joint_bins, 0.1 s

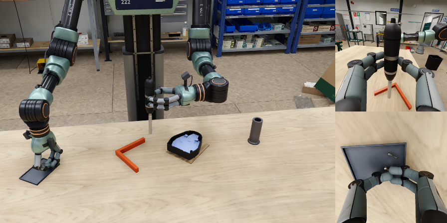R joints 21 17 59 16 -81 -158, 515 -385 6, 1 0 -100, -86 51 -1, 0, tips 0 -6 128, 12 4 130, -12 4 130. L joints 12 -3 77 87 -85 0, 504 -16 250, 9 -100 -1, -100 -9 1, 25, tips 0 21 145, 12 -21 146, -12 -21 146. Torso joints 807. Base. Camera 1353 -86 720, -84 12 -52, 14 99 0

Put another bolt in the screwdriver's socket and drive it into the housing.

127 129 133 129 124 129 1 128 128 128 128 128 128 128 128 128 128 128 128 128 128 128 20 128 128 128 128 128 128 128 128 128 128 128 128 128
